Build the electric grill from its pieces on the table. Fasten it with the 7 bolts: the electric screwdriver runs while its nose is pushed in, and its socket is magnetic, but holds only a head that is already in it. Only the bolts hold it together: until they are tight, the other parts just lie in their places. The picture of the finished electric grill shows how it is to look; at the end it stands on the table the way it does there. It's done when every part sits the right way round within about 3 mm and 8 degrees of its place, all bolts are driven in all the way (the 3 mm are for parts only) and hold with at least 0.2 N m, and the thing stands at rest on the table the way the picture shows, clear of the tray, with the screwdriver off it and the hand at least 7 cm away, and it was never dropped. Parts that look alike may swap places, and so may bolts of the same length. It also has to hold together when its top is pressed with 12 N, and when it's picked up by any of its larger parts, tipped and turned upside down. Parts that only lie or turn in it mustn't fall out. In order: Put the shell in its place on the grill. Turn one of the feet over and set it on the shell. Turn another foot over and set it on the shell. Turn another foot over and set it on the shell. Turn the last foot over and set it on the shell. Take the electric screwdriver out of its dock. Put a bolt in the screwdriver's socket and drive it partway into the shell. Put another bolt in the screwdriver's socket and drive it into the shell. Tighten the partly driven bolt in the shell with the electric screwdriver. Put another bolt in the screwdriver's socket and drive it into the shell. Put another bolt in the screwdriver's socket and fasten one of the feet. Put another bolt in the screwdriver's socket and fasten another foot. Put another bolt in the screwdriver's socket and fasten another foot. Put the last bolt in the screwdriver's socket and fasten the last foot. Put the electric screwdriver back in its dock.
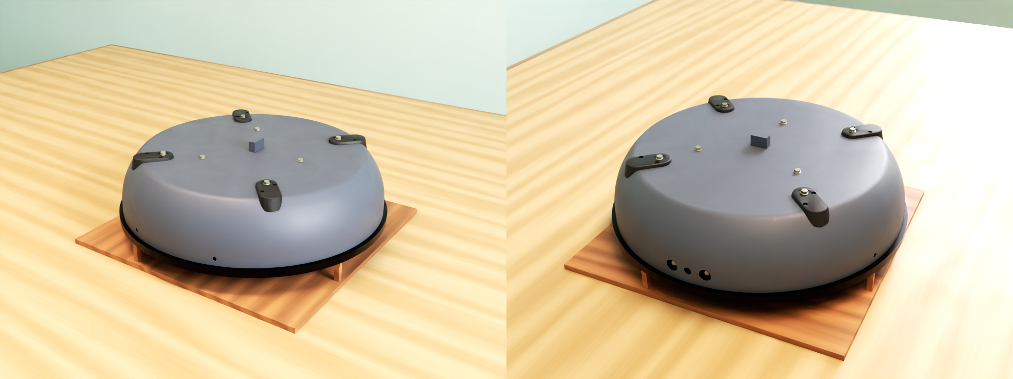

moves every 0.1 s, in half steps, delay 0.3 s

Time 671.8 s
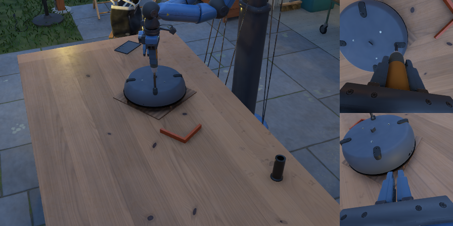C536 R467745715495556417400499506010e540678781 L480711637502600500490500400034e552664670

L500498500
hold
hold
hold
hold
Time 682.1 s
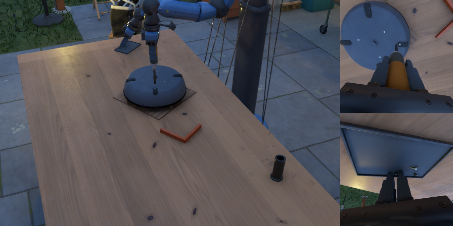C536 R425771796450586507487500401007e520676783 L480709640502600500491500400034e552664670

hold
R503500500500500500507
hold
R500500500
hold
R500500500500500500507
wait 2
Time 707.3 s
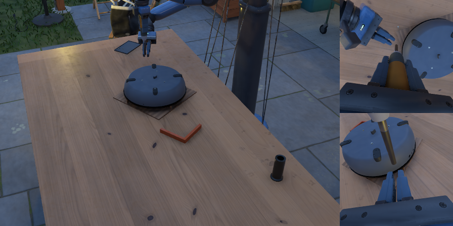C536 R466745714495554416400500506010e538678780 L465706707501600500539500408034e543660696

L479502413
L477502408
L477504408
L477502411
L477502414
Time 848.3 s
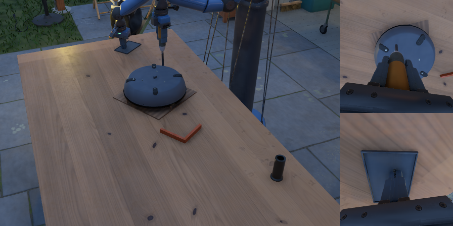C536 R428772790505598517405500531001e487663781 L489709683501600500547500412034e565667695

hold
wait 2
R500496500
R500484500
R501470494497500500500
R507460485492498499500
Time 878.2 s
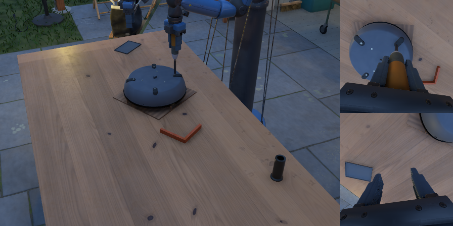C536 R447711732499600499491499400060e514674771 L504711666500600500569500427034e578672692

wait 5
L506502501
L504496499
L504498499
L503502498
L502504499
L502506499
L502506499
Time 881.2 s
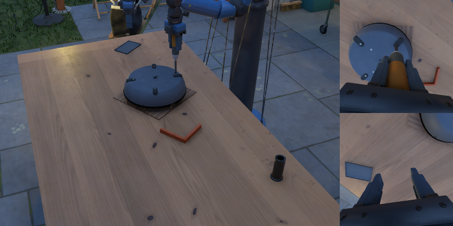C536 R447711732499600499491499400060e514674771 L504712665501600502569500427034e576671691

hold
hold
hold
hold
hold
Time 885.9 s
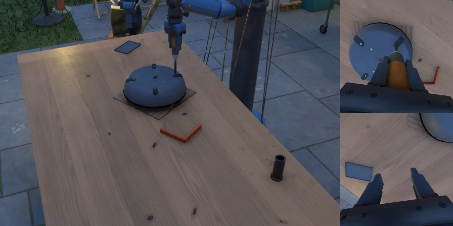C536 R447711732499600499491499400060e514674771 L504712666501600502568501427034e577672691

hold
hold
hold
hold
hold
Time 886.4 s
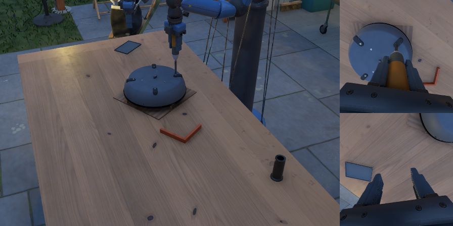C536 R447711732499600499491499400060e514674771 L505712665501600502568501427034e577672691

hold
hold
L498504501
L497504502
hold
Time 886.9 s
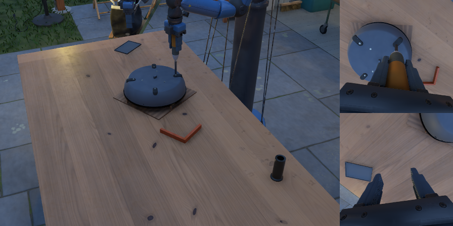C536 R447711732499600499491499400060e514674771 L505712665501600501569500427034e577672691

L495504504
L495504504
hold
L497504502
L496504505
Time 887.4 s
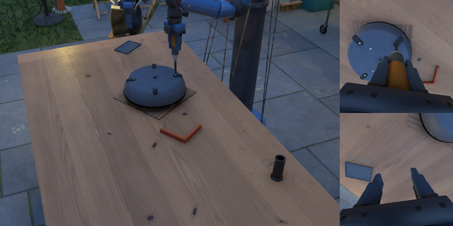C536 R447711732499600499491499400060e514674770 L504712665502600500569499427034e576671691

hold
hold
hold
hold
hold
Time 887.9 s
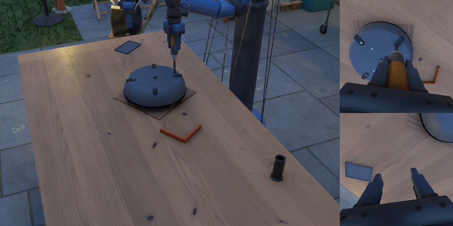C536 R447711732499600499491499400060e514674771 L503712666501600501569500427034e576671691

hold
hold
hold
L500502500
L502498499
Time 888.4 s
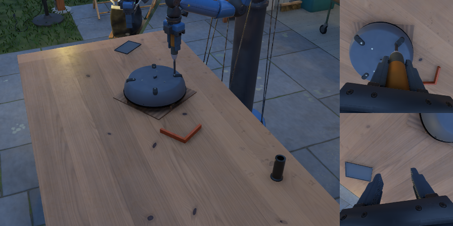C536 R447711732499600499491499400060e514674771 L503712666501600501569500427034e576671691

L502496499
L504498499
L506498498
L507500500
L507502500
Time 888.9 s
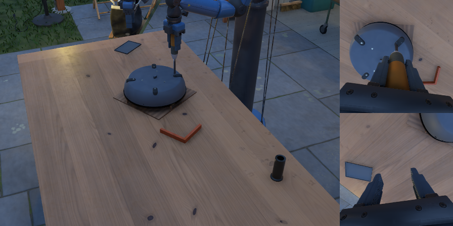C536 R447711732499600499491499400060e514674771 L503711666501600501569500427034e576672691

L504504499
L503506500
hold
hold
hold
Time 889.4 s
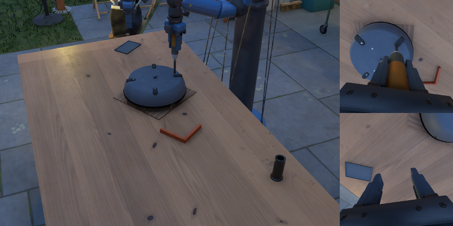C536 R447711732499600499491499400060e514674771 L504711666499600501569501427034e578672691

hold
L504504499
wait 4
L506504498
L508504497
L508504497
L509504499
L509504499
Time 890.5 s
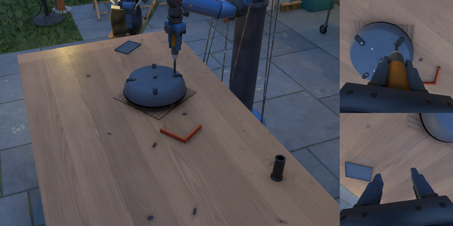C536 R447711732499600499491499400060e514674771 L504712666499600502568502427034e578672691

L510506497
hold
hold
hold
hold
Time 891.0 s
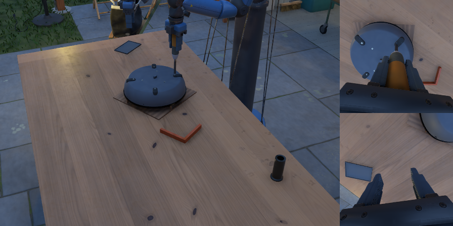C536 R447711732499600499491499400060e514674771 L505712665498600502568503427034e579672691

hold
hold
hold
hold
hold
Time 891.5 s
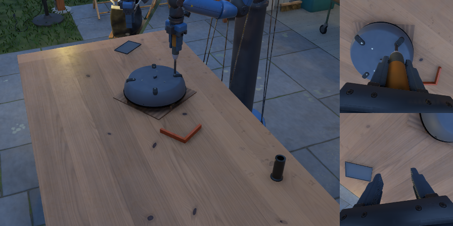C536 R447711732499600499491499400060e514674771 L505712665498600502568503427034e579672691

hold
L510506497
hold
L512506499
L512506499
L512506499
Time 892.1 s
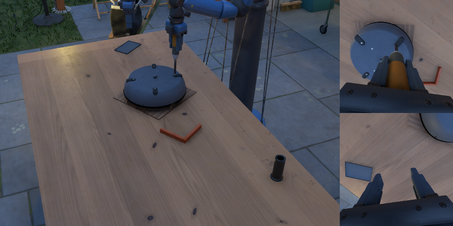C536 R447711732499600499491499400060e514674771 L505712665497600502568503427034e579673691

hold
hold
hold
hold
hold
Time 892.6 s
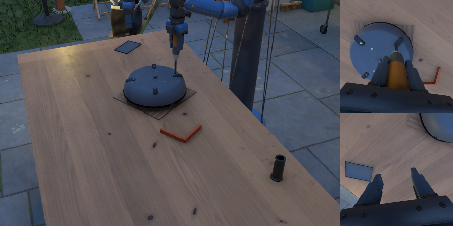C536 R447711732499600499491499400060e514674770 L507712665500600501569501427034e580673692

hold
hold
L500496500
L500492500
L498488501
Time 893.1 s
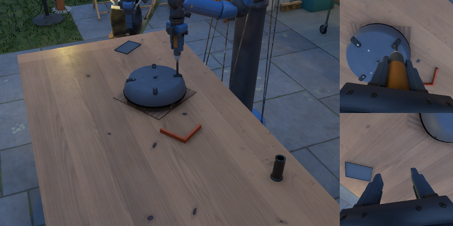C536 R447711732499600499491499400060e514674770 L507713665501600501569500427034e579672691

L496490501
L494496502
L492498503
L492498503
L496500501
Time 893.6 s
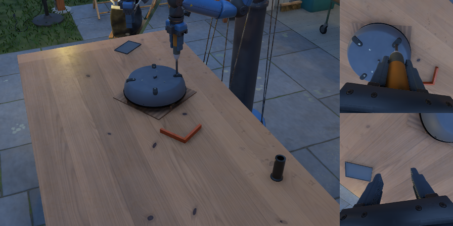C536 R447711732499600499491499400060e514674771 L506711665501600501569500427034e578672691

L498502501
L500502500
L500502500
hold
hold
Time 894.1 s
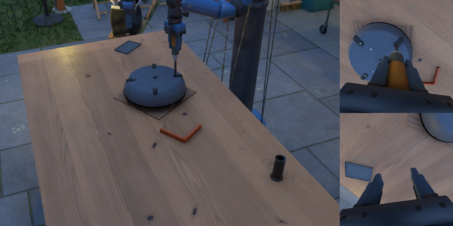C536 R447711732499600499491499400060e514674771 L504712666501600501569500427034e577672691

L501498502
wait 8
L500500500
L502506499
L502508499
L502510499
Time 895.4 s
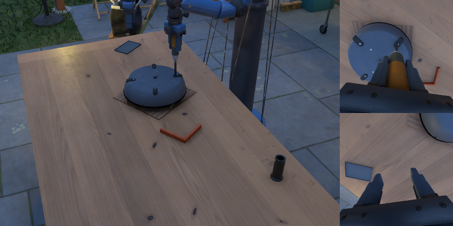C536 R447711732499600499491499400060e514674771 L504713666501600501569500427034e577672691

L503514500
L503516500
hold
L504510495
hold
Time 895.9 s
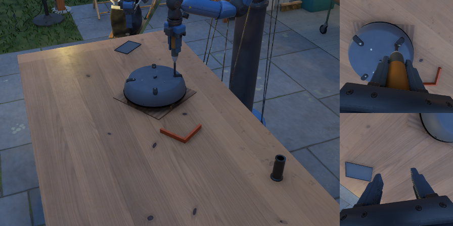C536 R447711733499600499491499400060e514674771 L504714666500600502568502427034e578672691

L501508502
hold
hold
hold
hold
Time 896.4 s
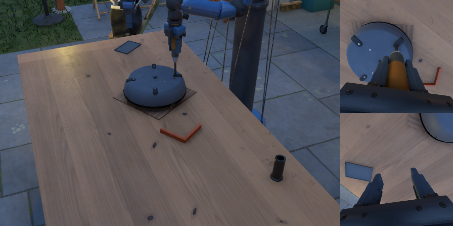C536 R447711732499600499491499400060e514674770 L504715665501600501569500427034e577672691

hold
hold
hold
hold
hold
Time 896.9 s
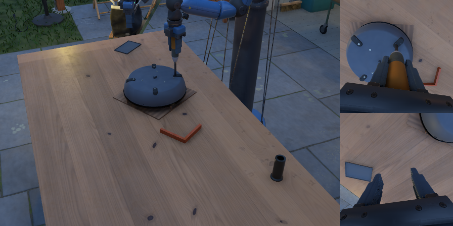C536 R447711732499600499491499400060e514674771 L504715665501600501569500427034e577672691

hold
hold
hold
hold
hold
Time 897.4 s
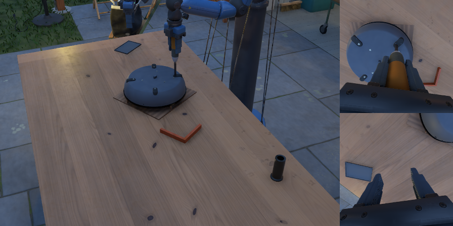C536 R447711732499600499491499400060e514674771 L504715665501600501569500427034e577672691

hold
hold
hold
hold
hold
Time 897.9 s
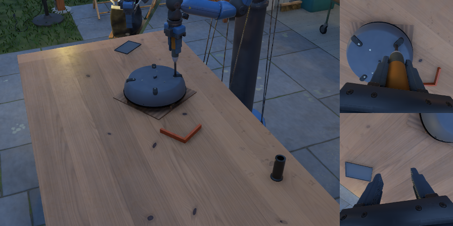C536 R447711732499600499491499400060e514674771 L504715665501600501569500427034e577672691

hold
hold
hold
hold
hold
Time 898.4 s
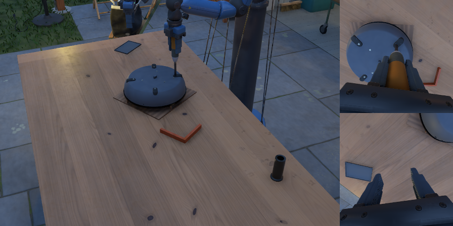C536 R447711732499600499491499400060e514674771 L504715665501600501569500427034e577672691

hold
hold
hold
hold
hold
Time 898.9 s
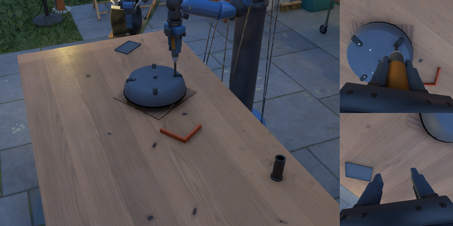C536 R447711732499600499491499400060e514674771 L504715665501600501569500427034e577672691

hold
hold
hold
hold
hold
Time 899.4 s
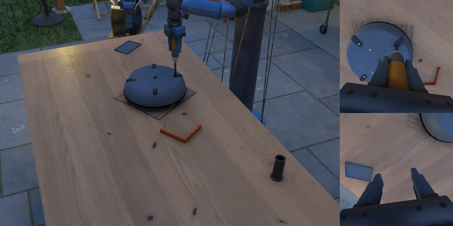C536 R447711732499600499491499400060e514674771 L504715665501600501569500427034e577672691

hold
hold
hold
hold
hold
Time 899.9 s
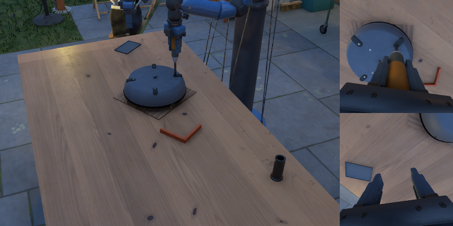C536 R447711732499600499491499400060e514674771 L504715665501600501569500427034e577672691

hold
hold
hold
L501510502
hold
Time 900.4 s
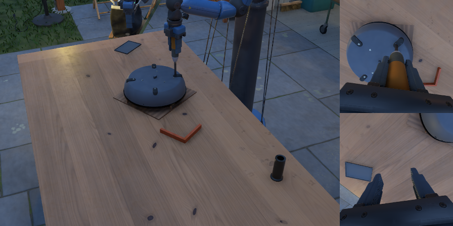C536 R447711732499600499491499400060e514674771 L504715665501600501569500427034e577672691

L501508502
hold
hold
hold
hold
